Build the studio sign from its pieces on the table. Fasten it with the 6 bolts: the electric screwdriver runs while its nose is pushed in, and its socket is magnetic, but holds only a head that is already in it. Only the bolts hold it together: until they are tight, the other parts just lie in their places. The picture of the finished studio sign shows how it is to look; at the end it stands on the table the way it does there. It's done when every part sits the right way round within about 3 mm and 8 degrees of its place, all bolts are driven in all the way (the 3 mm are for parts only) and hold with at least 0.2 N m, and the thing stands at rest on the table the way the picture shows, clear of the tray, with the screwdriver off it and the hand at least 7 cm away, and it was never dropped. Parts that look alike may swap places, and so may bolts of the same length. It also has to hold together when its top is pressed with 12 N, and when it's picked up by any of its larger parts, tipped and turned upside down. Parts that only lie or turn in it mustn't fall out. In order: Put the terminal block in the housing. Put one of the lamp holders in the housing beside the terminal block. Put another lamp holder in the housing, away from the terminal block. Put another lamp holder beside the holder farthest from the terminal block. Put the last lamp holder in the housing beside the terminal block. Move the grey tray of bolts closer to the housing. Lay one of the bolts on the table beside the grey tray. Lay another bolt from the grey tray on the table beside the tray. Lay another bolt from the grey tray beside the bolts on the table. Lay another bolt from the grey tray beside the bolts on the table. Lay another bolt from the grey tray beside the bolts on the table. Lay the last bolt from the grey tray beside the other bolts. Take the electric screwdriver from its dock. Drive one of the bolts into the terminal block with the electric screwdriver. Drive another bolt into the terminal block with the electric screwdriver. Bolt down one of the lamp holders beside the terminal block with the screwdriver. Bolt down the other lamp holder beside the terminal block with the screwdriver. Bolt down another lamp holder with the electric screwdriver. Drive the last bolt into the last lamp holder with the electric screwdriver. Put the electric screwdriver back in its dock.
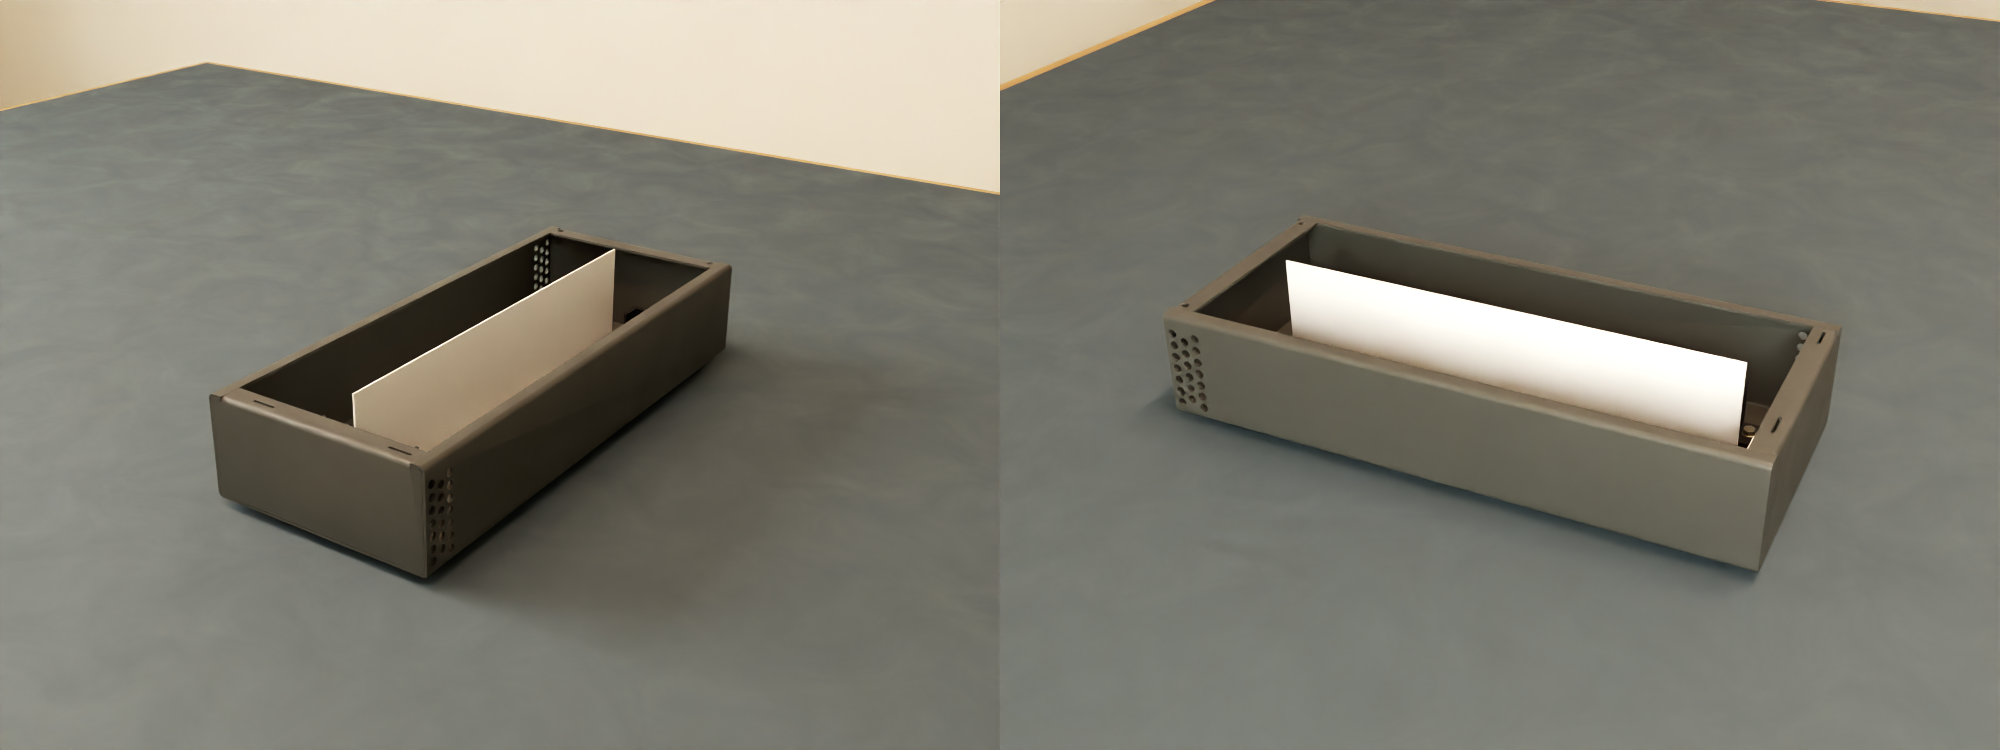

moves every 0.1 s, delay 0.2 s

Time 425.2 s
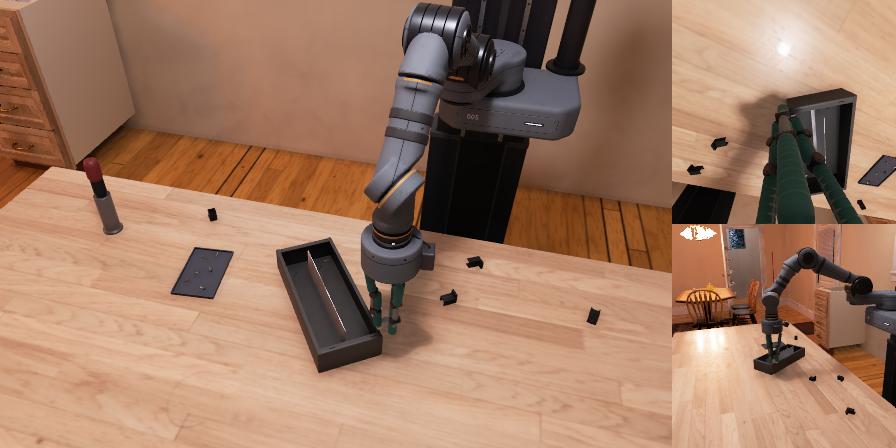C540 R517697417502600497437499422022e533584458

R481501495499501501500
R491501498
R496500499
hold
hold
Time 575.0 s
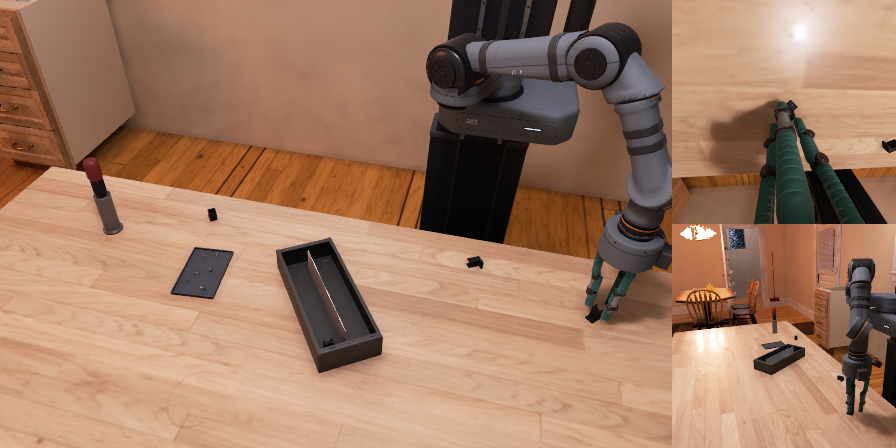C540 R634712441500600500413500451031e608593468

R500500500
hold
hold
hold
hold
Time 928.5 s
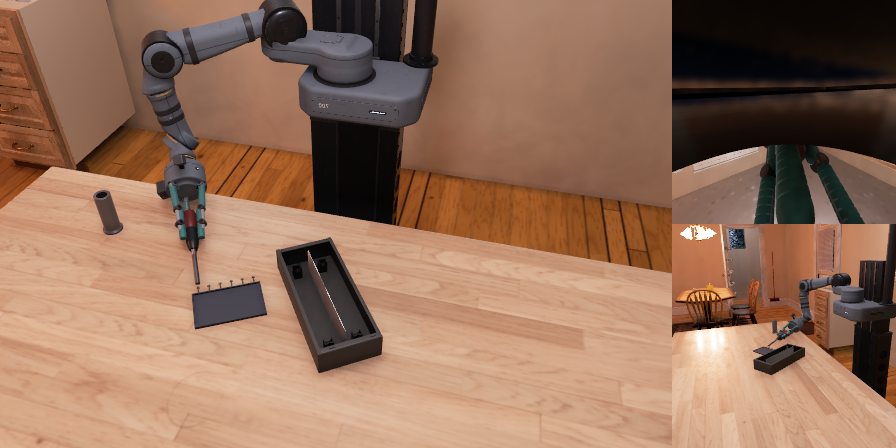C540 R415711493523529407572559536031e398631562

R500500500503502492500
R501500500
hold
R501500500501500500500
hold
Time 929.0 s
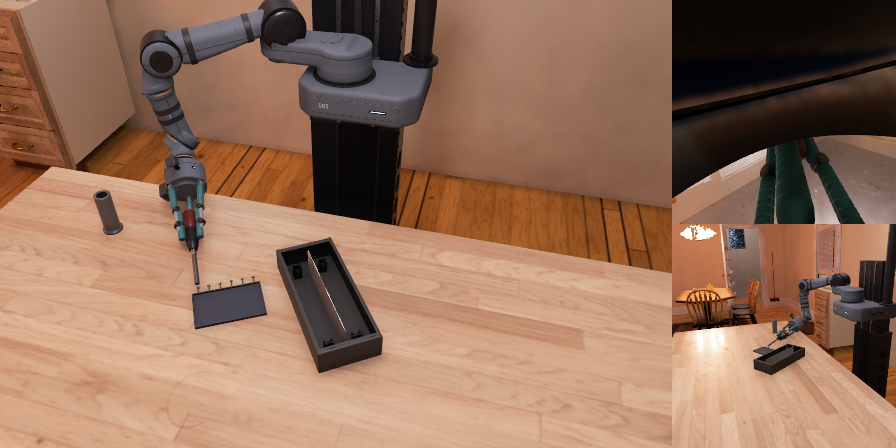C540 R415711493522529407580548534031e398630562

hold
hold
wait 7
R501500500502501497500
R501500500503502493500
R500500500504503488500
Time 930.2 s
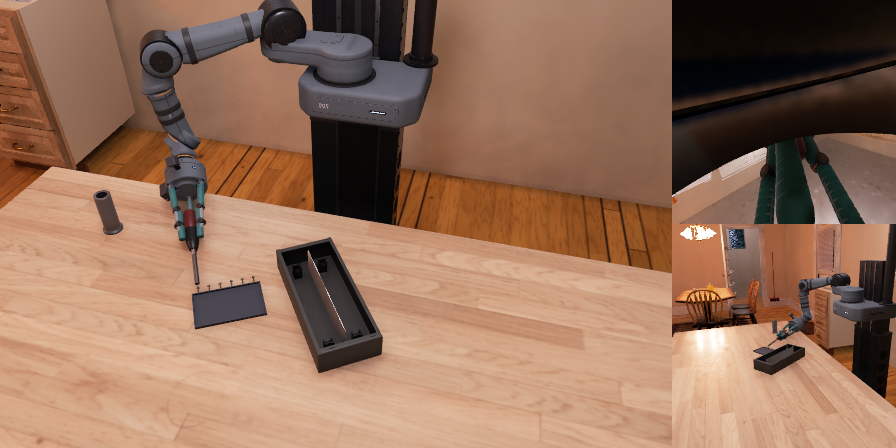C540 R416711493522529407582547534031e398630562

R500500500504504485500
R500500500505504484500
R501500500504504485500
R501500501503503490500
R501501501502501495500
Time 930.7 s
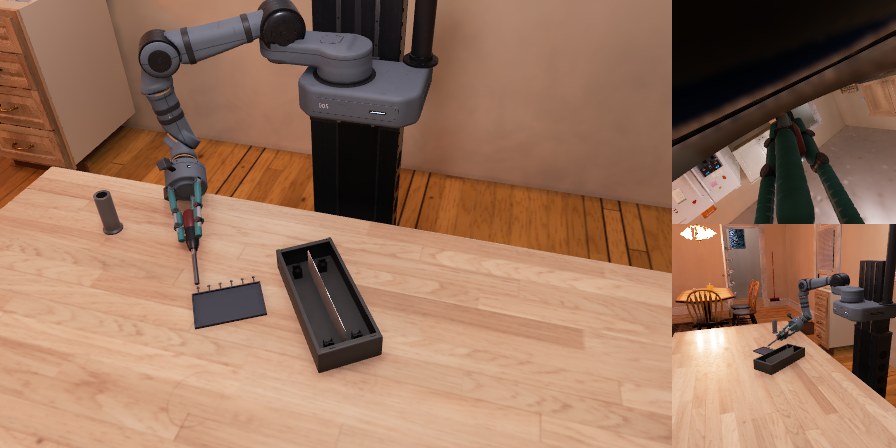C540 R415711493522530407592524530031e397630561

hold
hold
R501501500501500500500
hold
hold
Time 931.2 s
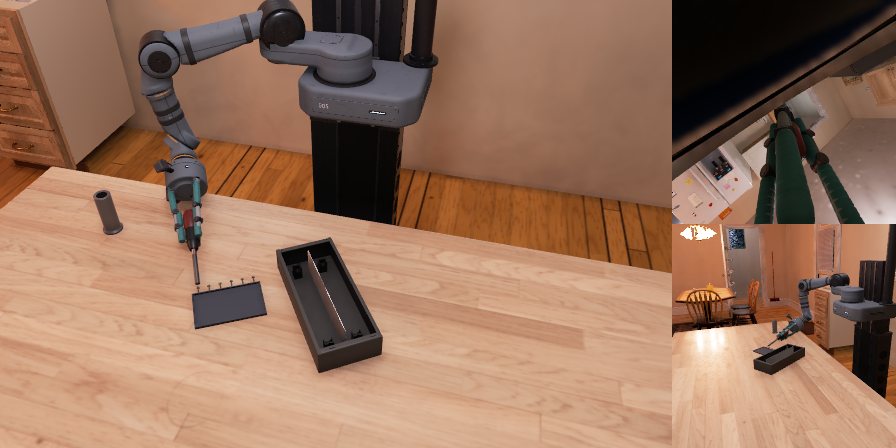C540 R416711493522529407594517528031e397631562

R500500500
hold
hold
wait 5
R500500500503501494500
R500499500506505484500
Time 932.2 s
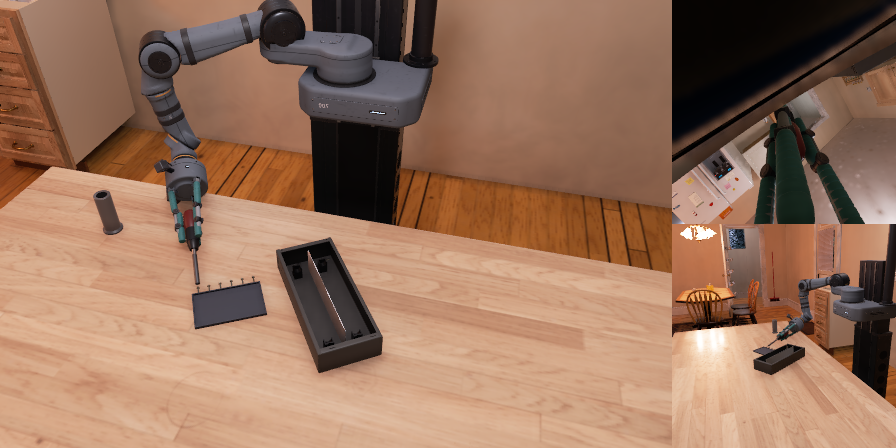C540 R416711493522529407595517528031e397631562

R500499499507507478500
R500500497506506478500
R501501496504504485500
R501501495502502493500
R502501494
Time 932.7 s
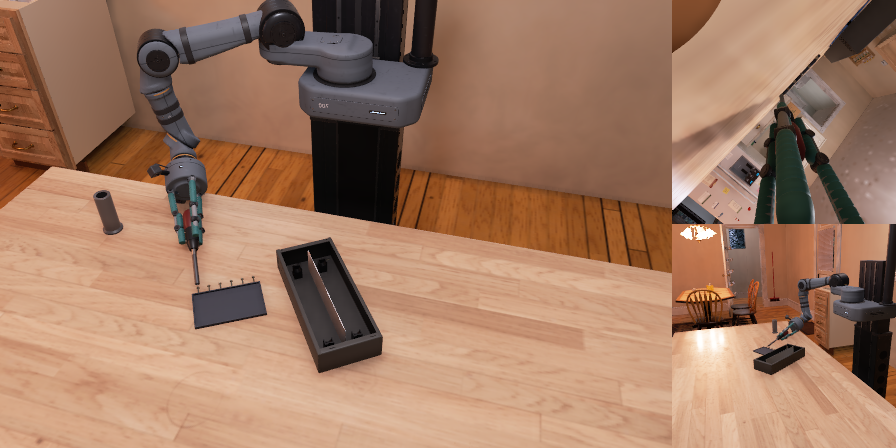C540 R416711493523530408597485519031e396630560

R501500493
R501500493
R501500495
R501500496
R501500497
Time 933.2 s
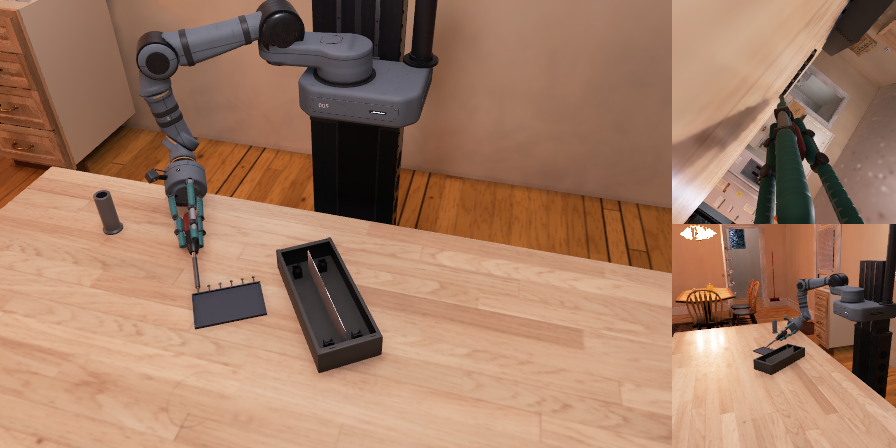C540 R416711490523530408597482518031e397630558

hold
R500500498
hold
hold
R500500499
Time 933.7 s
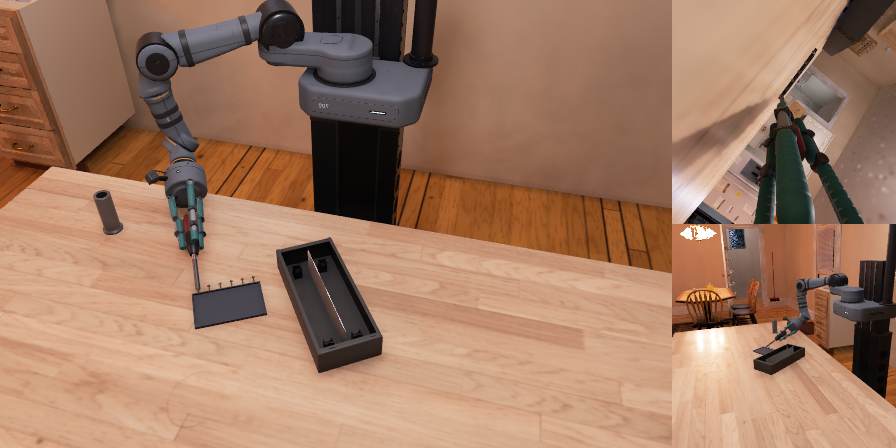C540 R417711489523530408597482518031e397630557

R500499501
R499499505
R498498511
R496497514
R496497512
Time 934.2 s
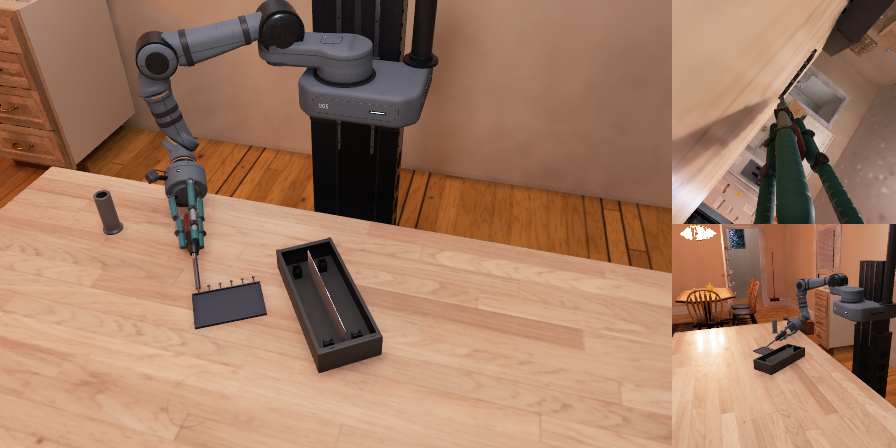C540 R417711490523530408597482518031e396629557

R497498507
R499499503
hold
hold
hold
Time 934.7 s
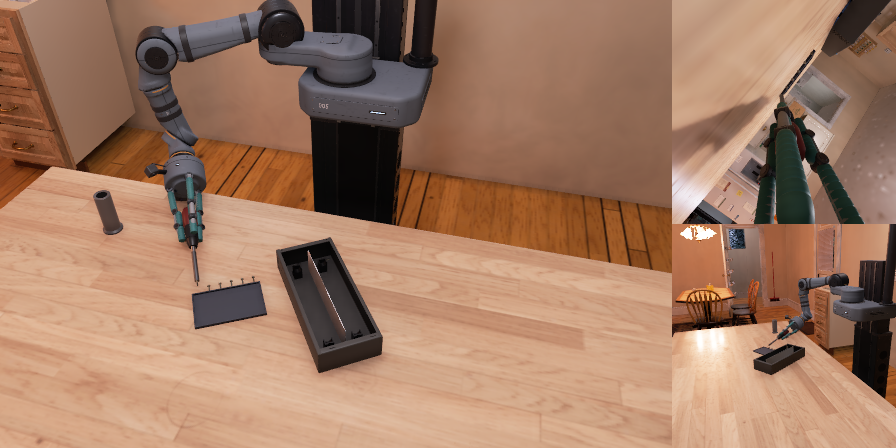C540 R415710495523531408597482518031e396629562

hold
hold
hold
hold
hold
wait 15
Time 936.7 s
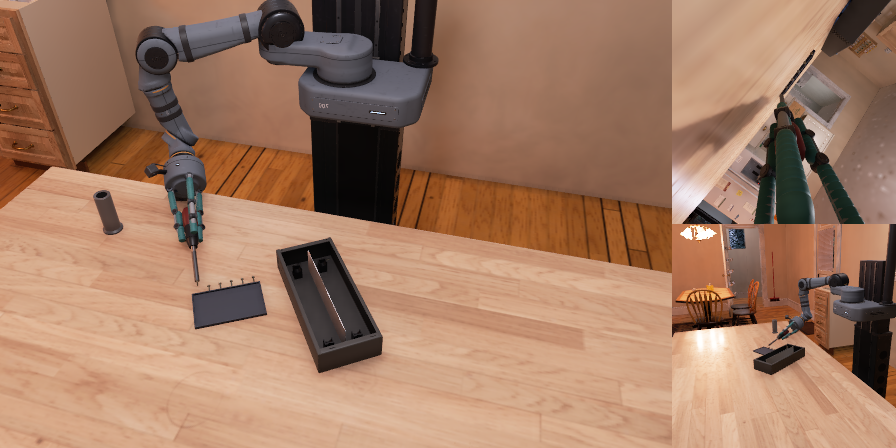C540 R415710495523531408597482518031e396629562

hold
hold
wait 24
R500499500
R500496500500500501500
R502492498500499502500
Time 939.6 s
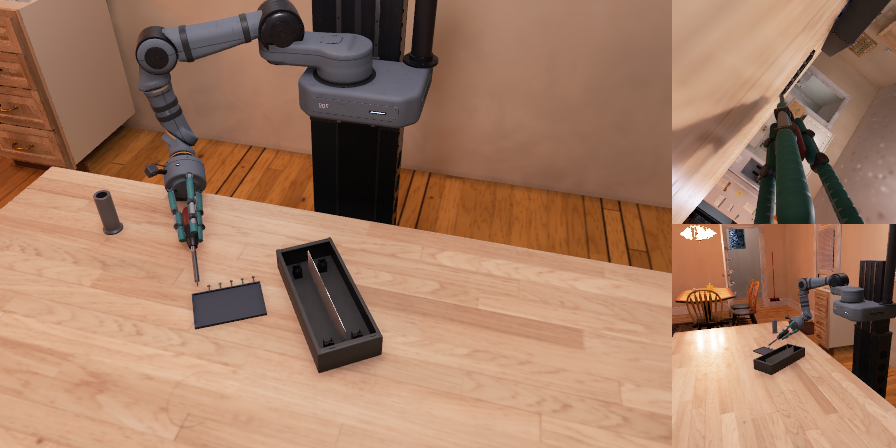C540 R415710495523531408597482518031e396629562

R506486494501496506500
R512480488502492511500
R519473481503486518500
R525467474504481524500
R529467469504477528500
